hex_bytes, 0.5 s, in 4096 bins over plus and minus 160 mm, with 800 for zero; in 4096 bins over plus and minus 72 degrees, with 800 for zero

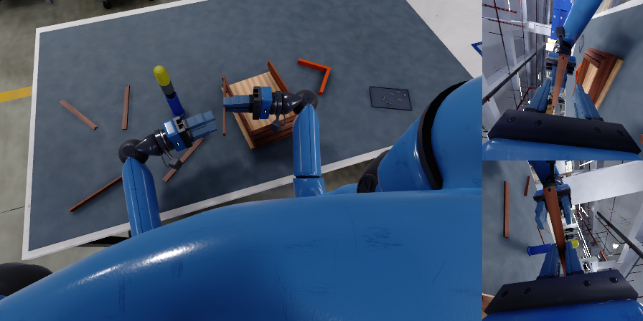R -39 537 388, -100 0 -2, 0 -100 1, 15. L -87 545 334, 90 0 43, 0 100 0, 46. Base. Camera 705, 0 93 37, 100 0 0

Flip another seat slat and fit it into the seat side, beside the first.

800800800800800800E9A80080080080080080082B800800800
